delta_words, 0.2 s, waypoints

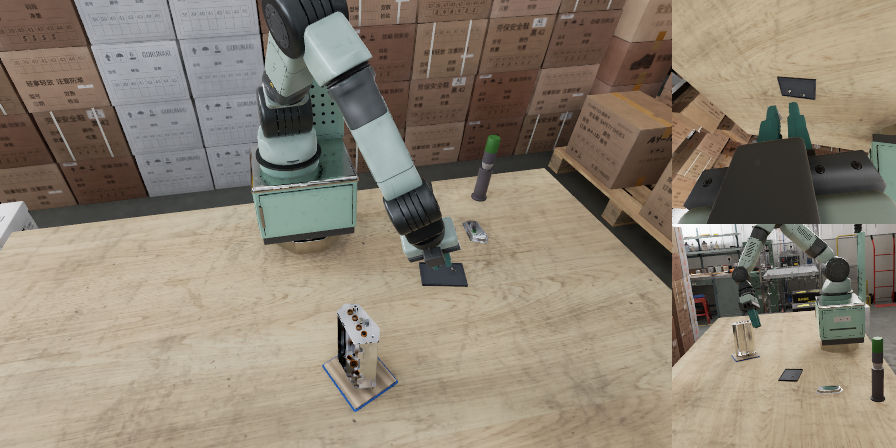R 201 594 580, 39 86 32, -92 40 5, 14. Camera 800, -1 65 76, 100 1 0

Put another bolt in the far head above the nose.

R right 16 down 8 away 12 tipnear 4 ccw 8 tipleft 2
